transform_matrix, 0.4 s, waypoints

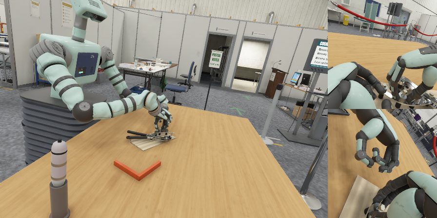R 579 -38 38, 0 0 -100, 76 65 0, 11, tips 13 28 104, 20 51 105, 5 52 105. L 574 16 55, -22 -84 -50, -97 26 0, 5, tips 15 -27 90, 15 -52 92, 5 -36 62. Base. Camera 739 -945 449, -16 94 -30, 97 21 14
right matrix: -0.649 0.761 0.000 0.579 0.761 0.649 -0.003 -0.038 -0.002 -0.002 -1.000 0.038; gripper: 0.011; thumb: 0.013 0.028 0.104; index: 0.020 0.051 0.105; middle: 0.005 0.052 0.105
left matrix: -0.130 -0.967 -0.220 0.574 -0.483 0.256 -0.838 0.016 0.866 -0.003 -0.500 0.055; gripper: 0.005; thumb: 0.015 -0.027 0.090; index: 0.015 -0.052 0.092; middle: 0.005 -0.036 0.062
base: 0.000 0.000 0.000

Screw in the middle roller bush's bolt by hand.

right matrix: -0.649 0.761 0.000 0.579 0.761 0.649 -0.003 -0.036 -0.002 -0.002 -1.000 0.039; gripper: 0.008; thumb: 0.012 0.030 0.103; index: 0.019 0.051 0.105; middle: 0.005 0.050 0.104
left gripper: 0.004; middle: 0.005 -0.037 0.062
